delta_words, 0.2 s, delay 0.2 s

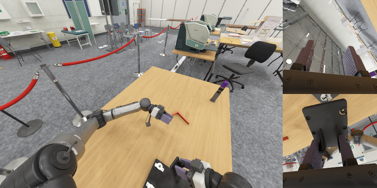R 176 517 83, -60 67 44, -74 -24 -63, 37. L 165 491 306, 79 4 -61, 46 63 63, 60. Base. Head 54 43. Camera 1441, 0 68 73, 100 0 0

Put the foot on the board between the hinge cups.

R left 35 down 38 near 23 tipnear 11 ccw 11 tipright 26 close 36 L right 0 tipaway 0 B500500500 E499500
